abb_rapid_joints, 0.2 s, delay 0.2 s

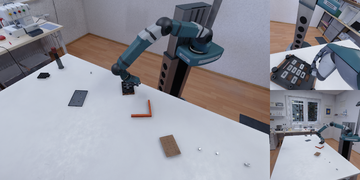R joints 92 66 66 83 -157, 15 -492 47, -24 3 -97, 35 94 -5, 3, tips 18 33 107, 18 58 108, 6 43 69. Torso joints 641. Base. Camera 709 -822 780, -63 31 -71, 43 90 2
MoveAbsJ [92.1,66.4,66.4,83.3,-156.8], vmax, fine, tool0;
g_MoveTo 3.4;
Set_thumb [17.6,32.5,106.7];
Set_index [18.4,58.4,107.6];
Set_middle [6.1,43.4,68.6];
Set_torso [640.8];
Set_base [0.0,0.0,0.0];

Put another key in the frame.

MoveAbsJ [93.9,67.8,64.2,86.4,-161.8], vmax, fine, tool0;
g_MoveTo 1.1;
Set_thumb [17.5,33.9,105.4];
Set_index [18.5,56.0,106.8];
Set_middle [6.1,43.5,69.1];
